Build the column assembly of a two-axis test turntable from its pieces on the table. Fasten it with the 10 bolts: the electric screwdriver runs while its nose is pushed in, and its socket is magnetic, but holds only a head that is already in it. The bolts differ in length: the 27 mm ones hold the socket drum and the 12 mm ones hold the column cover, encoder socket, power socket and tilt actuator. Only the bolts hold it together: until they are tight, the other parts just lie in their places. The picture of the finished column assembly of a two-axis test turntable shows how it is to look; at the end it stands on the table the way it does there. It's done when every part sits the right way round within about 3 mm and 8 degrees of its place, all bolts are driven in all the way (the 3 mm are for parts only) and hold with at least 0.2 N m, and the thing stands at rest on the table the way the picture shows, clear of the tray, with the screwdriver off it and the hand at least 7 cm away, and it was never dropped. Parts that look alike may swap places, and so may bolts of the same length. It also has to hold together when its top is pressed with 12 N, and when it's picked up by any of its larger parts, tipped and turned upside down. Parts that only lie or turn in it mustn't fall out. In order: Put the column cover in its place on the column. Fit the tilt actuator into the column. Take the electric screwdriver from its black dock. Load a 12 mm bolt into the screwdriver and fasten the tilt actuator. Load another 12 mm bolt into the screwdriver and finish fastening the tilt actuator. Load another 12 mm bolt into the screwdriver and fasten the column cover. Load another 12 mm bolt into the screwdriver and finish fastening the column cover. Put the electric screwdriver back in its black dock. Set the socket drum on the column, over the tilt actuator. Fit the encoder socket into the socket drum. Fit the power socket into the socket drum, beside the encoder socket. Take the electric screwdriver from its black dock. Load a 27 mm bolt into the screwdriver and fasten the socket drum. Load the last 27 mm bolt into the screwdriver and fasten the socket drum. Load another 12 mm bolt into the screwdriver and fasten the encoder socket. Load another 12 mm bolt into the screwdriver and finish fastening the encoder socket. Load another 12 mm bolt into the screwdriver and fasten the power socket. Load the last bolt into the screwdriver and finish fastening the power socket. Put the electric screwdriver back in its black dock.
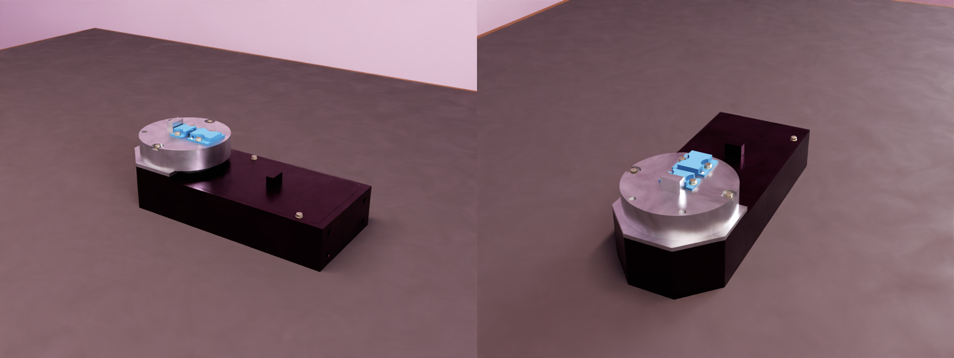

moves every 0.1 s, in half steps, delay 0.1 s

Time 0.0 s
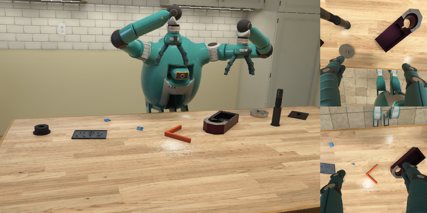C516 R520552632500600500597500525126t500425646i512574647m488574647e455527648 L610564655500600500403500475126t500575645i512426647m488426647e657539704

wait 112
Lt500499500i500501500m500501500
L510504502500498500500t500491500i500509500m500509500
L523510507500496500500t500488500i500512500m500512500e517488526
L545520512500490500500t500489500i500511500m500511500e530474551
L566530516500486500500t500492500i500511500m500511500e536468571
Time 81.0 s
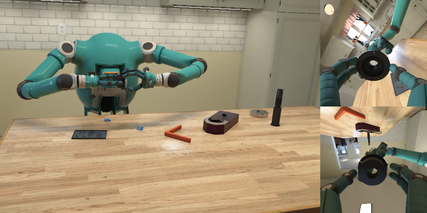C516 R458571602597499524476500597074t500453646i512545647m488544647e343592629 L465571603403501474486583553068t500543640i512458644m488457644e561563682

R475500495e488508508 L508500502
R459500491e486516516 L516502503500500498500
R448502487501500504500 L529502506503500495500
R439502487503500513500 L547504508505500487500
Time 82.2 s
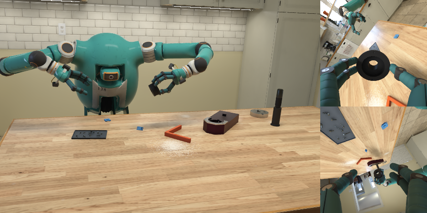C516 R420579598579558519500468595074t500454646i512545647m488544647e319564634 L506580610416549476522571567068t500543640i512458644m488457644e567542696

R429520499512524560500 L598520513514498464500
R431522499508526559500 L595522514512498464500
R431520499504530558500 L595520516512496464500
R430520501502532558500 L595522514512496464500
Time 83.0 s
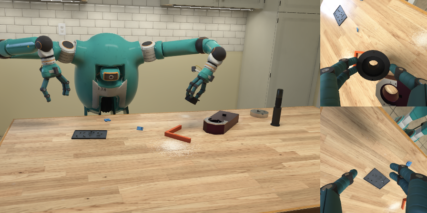C516 R388590597513599503562489577074t500454646i512545647m488544647e317543634 L550590616456588486548537580068t500543640i512458644m488457644e567535699

R476508499495512522500 L594520512510496463500e498494491
R490504500 L592522511510496463500
R498506502502502502500 L589528513511496466500
L578520509509498469500
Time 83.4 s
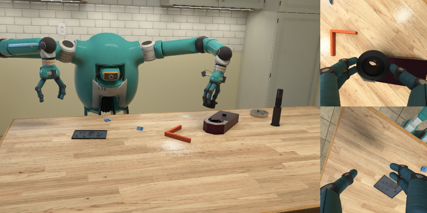C516 R383591597500600500569500572074t500454646i512545647m488544647e318542634 L572595620481598493553516584068t500543640i512458644m488457644e567534697

L562526507505498475500
L540530504504498482500
L520530502502500490500
L506530501
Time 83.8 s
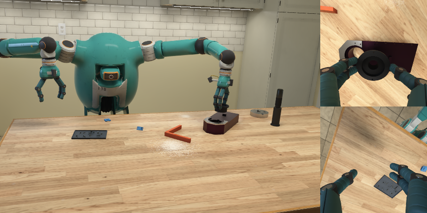C516 R383591597500600500570500572074t500454646i512545647m488544647e318542633 L584601621497600497553504585068t500543640i512458644m488457644e566536695

L500528500
L498520500
L500512500
hold
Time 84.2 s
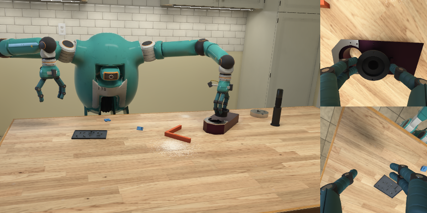C516 R383591597500600500570500572074t500454646i512545647m488544647e318542633 L584606621498600497553503585068t500543640i512458644m488457644e566538694

hold
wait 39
L500502500
L498504500
L498508502
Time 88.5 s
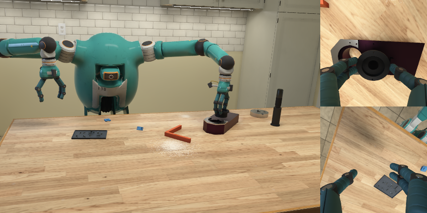C516 R383591597500600500570500572074t500454646i512545647m488544647e318542633 L584607621498600497553503585068t500543640i512458644m488457644e566538694

L498512502
L500514500500498498500
L498512500
L498508500
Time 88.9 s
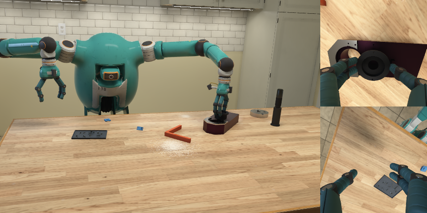C516 R383591597500600500570500572074t500454646i512545647m488544647e318542633 L584610621499600497553503585068t500543640i512458644m488457644e567539694

L500504500
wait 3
Lt500489498i500508499m500509499
Lt500496500i500503500m500503500
Lt500501501i500499501m500499501
Lt500502504i500498503m500498503
Lt500503503i500497502m500497502
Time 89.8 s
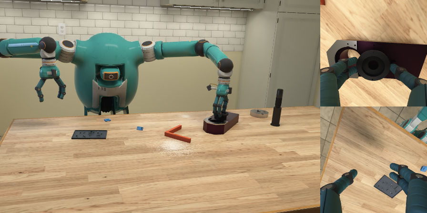C516 R383591597500600500570500572074t500454646i512545647m488544647e318542633 L584610621499600497553503585071t500544641i512456644m488456644e567539694

Lt500504502i500496502m500496502
Lt500507502i500494501m500494501
hold
Li500497500
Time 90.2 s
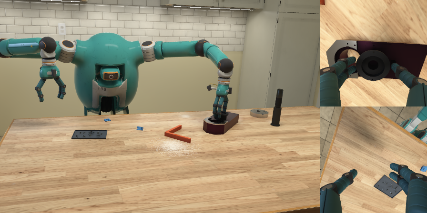C516 R383591597500600500570500572074t500454646i512545647m488544647e318542633 L584610621499600497553503585082t500550645i512451647m488450647e567539694

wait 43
L500496500
L500488500
L502478502
L503470505
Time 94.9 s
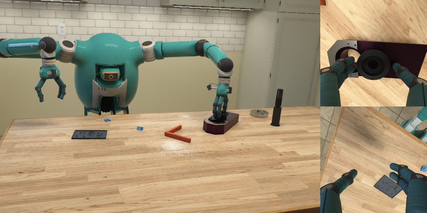C516 R383591597500600500570500572074t500454646i512545647m488544647e318542633 L584609621499600497553503585086t500553645i512449647m488449647e567539694

L507472508t500490497i500507500m500506500
L509482514t500485491i500512494m500511495
L510492519502500500500i500512492m500511493
L512498519t500493492i500513485m500513486
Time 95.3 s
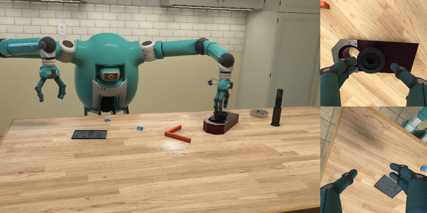C516 R383591597500600500570500572074t500454646i512545647m488544647e318542633 L585604623499600497553503585072t500544642i512455646m488454646e567536696

L511504517t500490491i500511488m500512487
L506508511i500510492m500511491
L503510505i500510497m500510496
L502512502i500511499m500511499
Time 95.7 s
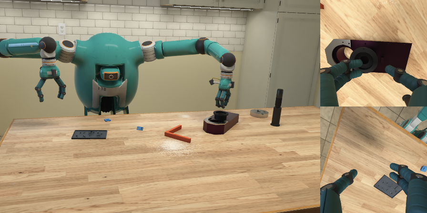C516 R383591597500600500570500572074t500454646i512545647m488544647e318542633 L587604627499600498553502585043t500531631i512471631m488470631e568536699

L502514500t500498500i500505500m500505500
L500514500t500495500i500505500m500505500
L500514500t500493500m500503500
L500512500t500495500
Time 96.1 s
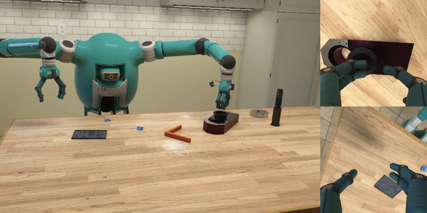C516 R383591597500600500570500572074t500454646i512545647m488544647e318542633 L587607627499600498552502585031t500527629i512479630m488479631e568537699

L500510500t500496500
L500508500t500501500
Lt500498499i500502499m500502499
L500502500t500495497i500505498m500505498
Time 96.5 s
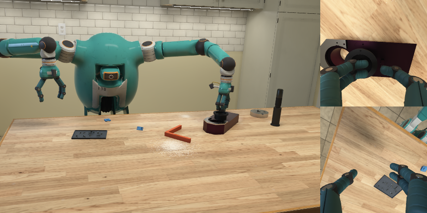C516 R383591597500600500570500572074t500454646i512545647m488544647e318542633 L587609627499600498553502585023t500522630i512482630m488481630e568538699

Lt500493497i500506498m500506498
Lt500499501i500498501m500498501
hold
hold
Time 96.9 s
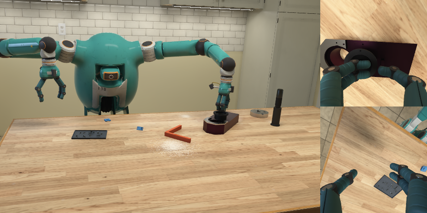C516 R383591597500600500570500572074t500454646i512545647m488544647e318542633 L587610627499600498553502585014t500517627i512486629m488486629e568538699

hold
hold
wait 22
L500508498
L498516498
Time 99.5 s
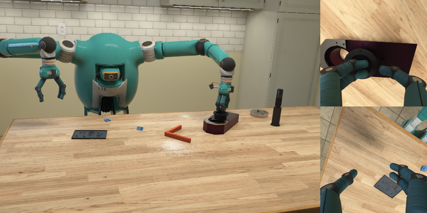C516 R383591597500600500570500572074t500454646i512545647m488544647e318542633 L587610627499600498552502585021t500519629i512482630m488481631e568538699

L498514500
hold
hold
hold
hold
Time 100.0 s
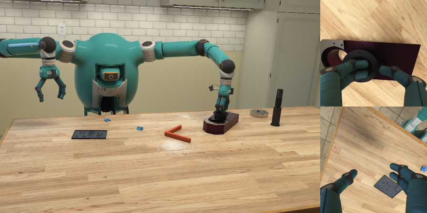C516 R383591597500600500570500572074t500454646i512545647m488544647e318542633 L587612627499600498553502585021t500519629i512482630m488481631e568539698

hold
Lt500496500i500503500m500503500
Lt500495500i500505500m500505500
Lt500495500
Lt500496500i500505500m500505500
Lt500502500i500500501m500502500
Lt500500499i500502499m500502499
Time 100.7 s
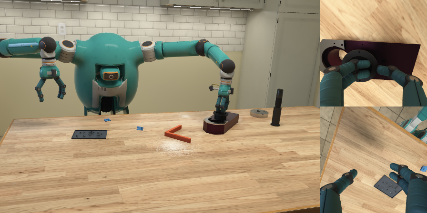C516 R383591597500600500570500572074t500454646i512545647m488544647e318542633 L587612627499600498553502585012t500515630i512485631m488486631e568539698

Lt500497497i500503498m500503498
Lt500494496i500505497m500504497
Lt500495497
Lt500494498i500506498m500505498
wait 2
Li500506497m500506497
hold
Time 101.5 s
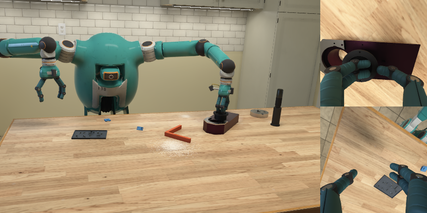C516 R383591597500600500570500572074t500454646i512545647m488544647e318542633 L587612627499600498553502585012t500515629i512486631m488486631e568539698

hold
hold
hold
hold
hold
hold
hold
hold
hold
hold
hold
Lt500495498
hold
hold
hold
Lm500506496
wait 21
L500498500
L500494500
L498488498
L497486493
L494488489498500502500
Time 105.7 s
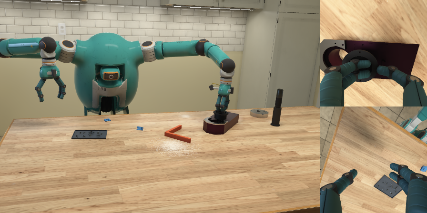C516 R383591597500600500570500572074t500454646i512545647m488544647e318542633 L587611627499600498553502585012t500515629i512486631m488486631e568538698

L490492481
L485496476497500503500
L483500474495500503500e496498483
L483500474495500503500
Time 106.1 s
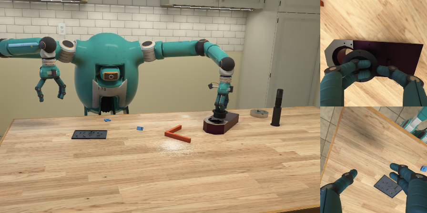C516 R383591597500600500570500572074t500454646i512545647m488544647e318542633 L585609623497600497553504585012t500515629i512486631m488486631e567539696

L483500474495500503500
L483502474
L487500475496498501500
L490502479
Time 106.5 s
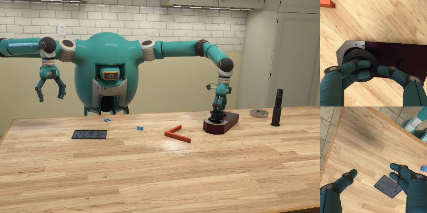C516 R383591597500600500570500572074t500454646i512545647m488544647e318542634 L581609617495600494552508585012t500515629i512486631m488486631e566539692

L493506486498500502500
L495506493
L498504500
hold
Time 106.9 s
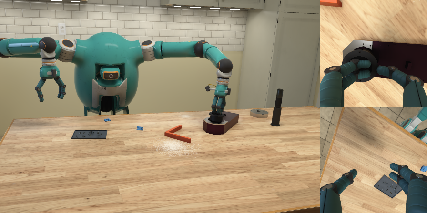C516 R383591597500600500570500572074t500454646i512545647m488544647e318542634 L579610614495600492552510585012t500515629i512486631m488486631e565540690

hold
L500500500
hold
hold
hold
Lm500507496
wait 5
Lt500495499
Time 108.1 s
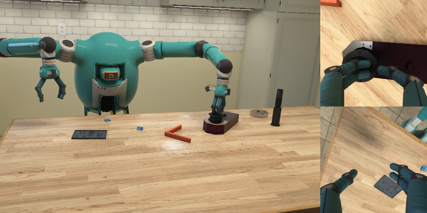C516 R383591597500600500570500572074t500454646i512545647m488544647e318542634 L579610614495600492552510585012t500515629i512486631m488486631e565540690

hold
Lt500495498m500506496
hold
hold
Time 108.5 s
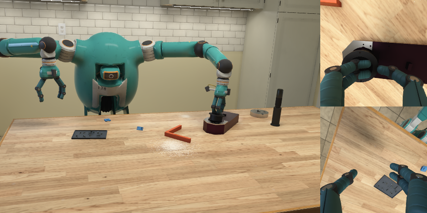C516 R383591597500600500570500572074t500454646i512545647m488544647e318542634 L579610614495600492552510585012t500516631i512487631m488487630e565540690

hold
Lm500505497
hold
Lt500494496
hold
Li500505497
hold
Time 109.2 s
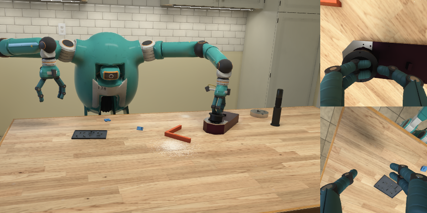C516 R383591597500600500570500572074t500454646i512545647m488544647e318542634 L579610614495600492552510585012t500516630i512487631m488487630e565540690

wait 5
Lm500504497
hold
hold
hold
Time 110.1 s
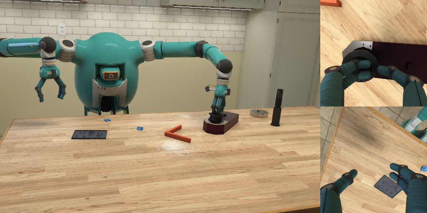C516 R383591597500600500570500572074t500454646i512545647m488544647e318542634 L579610614495600492552510585012t500516630i512487631m488487630e565540690

Lm500505498
hold
hold
hold
hold
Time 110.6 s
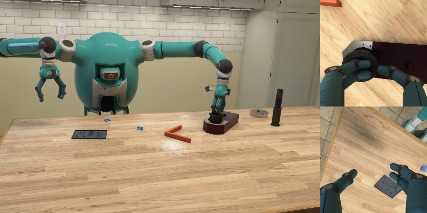C516 R383591597500600500570500572074t500454646i512545647m488544647e318542634 L579610614495600492552510585012t500516630i512486631m488487630e565540690

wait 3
L500502500
L502506500498502502500
L502510500497502503500t500494496
L500508500
L500506500
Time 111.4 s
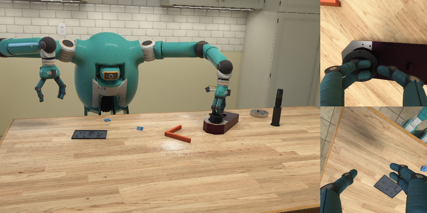C516 R383591597500600500570500572074t500454646i512545647m488544647e318542634 L579612614493599491552511584012t500516630i512486631m488487630e565541690

L500504500502500498500
L500502500505500497500
L500498500505500495500
L500498498507500495500
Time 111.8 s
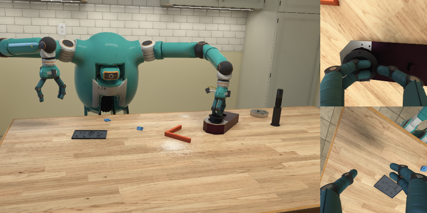C516 R383591597500600500570500572074t500454646i512545647m488544647e318542634 L579613614494600492552509585012t500515630i512486631m488487630e565541689

L498500498509500496500
L498500498509500494500
L500500500509500494500
L500500500508500493500
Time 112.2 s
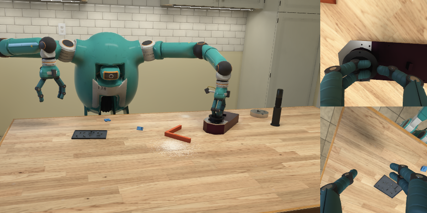C516 R383591597500600500570500572074t500454646i512545647m488544647e318542634 L579613613498600499553502585012t500515630i512486631m488487630e564541686

L500502500507500495500
L500502500505500497500
L500502500505500497500
L500502500m500504498
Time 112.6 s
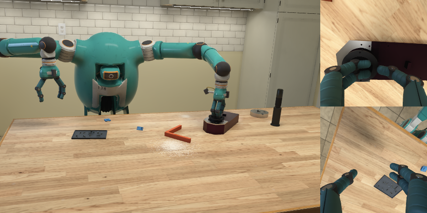C516 R383591597500600500570500572074t500454646i512545647m488544647e318542634 L579613613502600504553496585012t500516630i512486631m488487630e562542683

Li500505498
L500502502
hold
hold
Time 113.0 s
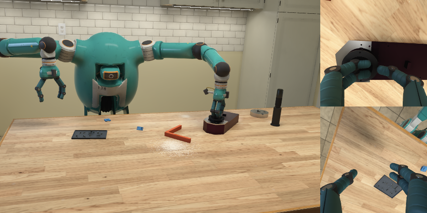C516 R383591597500600500570500572074t500454646i512545647m488544647e318542634 L579613613503600505553494585012t500516630i512486631m488487630e562542682

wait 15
Lt500493496
hold
hold
L500500500
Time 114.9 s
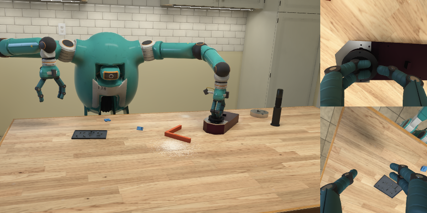C516 R383591597500600500570500572074t500454646i512545647m488544647e318542634 L579613613502600505553494585012t500515630i512486631m488487630e562542682

hold
hold
hold
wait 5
Lt500494495
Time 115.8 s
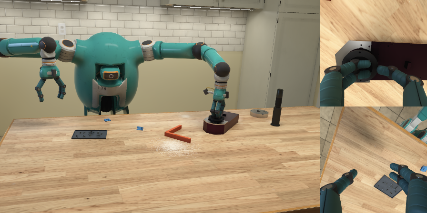C516 R383591597500600500570500572074t500454646i512545647m488544647e318542634 L579613613503600505553494585012t500515630i512486631m488487630e562542682

hold
hold
hold
hold
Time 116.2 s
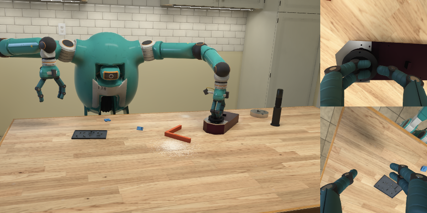C516 R383591597500600500570500572074t500454646i512545647m488544647e318542634 L579613613502600505553494585012t500515629i512486631m488487630e562542682

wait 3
L500500502500500498500
L500502500501500494500
L500504500499502494500
L500508500
L502510502t500494496
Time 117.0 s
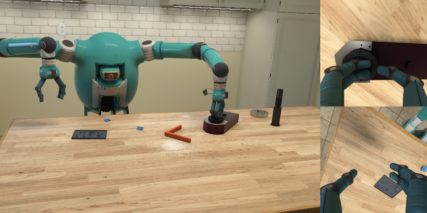C516 R383591597500600500570500572074t500454646i512545647m488544647e318542634 L579614613506600505553493585012t500515629i512486631m488487630e562542682

L500510500
L500510500
L500510500
L500510500
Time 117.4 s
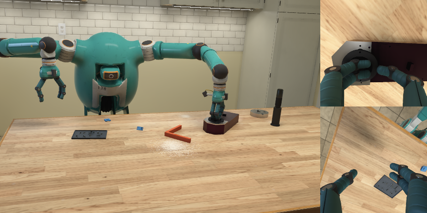C516 R383591597500600500570500572074t500454646i512545647m488544647e318542634 L579616613506600505553493584012t500515629i512486631m488486630e562542682

L500510500
L500508500
hold
hold
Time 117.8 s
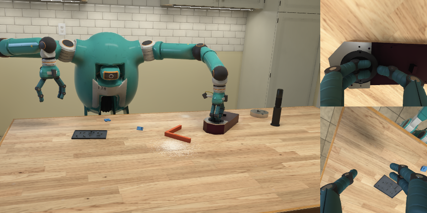C516 R383591597500600500570500572074t500454646i512545647m488544647e318542634 L579618613506600505553493584012t500515629i512486631m488487630e562543682

hold
hold
hold
hold
hold
hold
hold
Lm500504499
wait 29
L498502500t500497498i500502499m500502499
Lt500500501i500501500m500501500
Lt500502500i500498500m500498500
Lt500504500i500495500m500495500
Lt500505500i500494500
Lt500503500i500496500m500496500
hold
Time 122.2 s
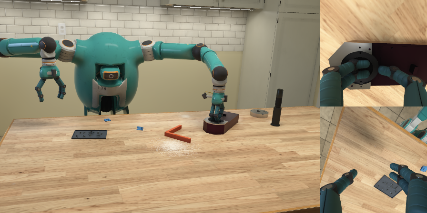C516 R383591597500600500570500572074t500454646i512545647m488544647e318542634 L579618613506600505553493584018t500519629i512483631m488484630e562543682

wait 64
Ri500501500m500501500
Rt500494502i500506501m500506501
Rt500486503i500515502m500515502
Rt500478501i500520501m500524500
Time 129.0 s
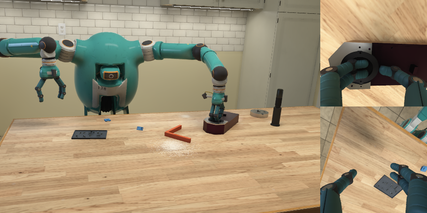C516 R383591597500600500570500572080t500450647i512548648m488548648e318542634 L579618613506600505553493584021t500520629i512481631m488482630e562543682

Rt500480499i500519499m500523499
Rt500485498i500516498m500515498
Rt500492498
hold
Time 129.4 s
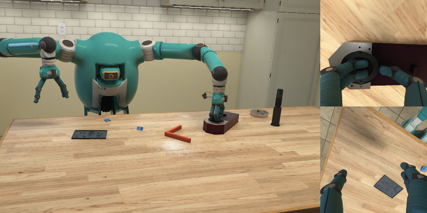C516 R383591597500600500570500572126t500427647i512572647m488573647e318542634 L579618613506600505553493584021t500520629i512481631m488482630e562543682

hold
hold
L500496500
L500490500
